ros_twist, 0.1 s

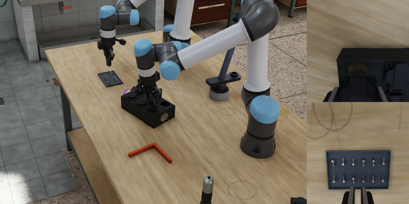R 460 -379 871, 2 1 -100, 0 100 1, 8. L 415 79 903, -19 -8 -98, 33 -94 1, 49. Camera 1084 1538 1946, -35 -76 -55, -91 41 2

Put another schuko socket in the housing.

right_twist: {linear: {x: 0.000, y: 0.000, z: 0.000}, angular: {x: 0.00, y: 0.00, z: 0.00}}
right_gripper: {position: 0.009}
left_twist: {linear: {x: 0.000, y: 0.000, z: -0.012}, angular: {x: 0.00, y: 0.00, z: 0.00}}
left_gripper: {position: 0.035}
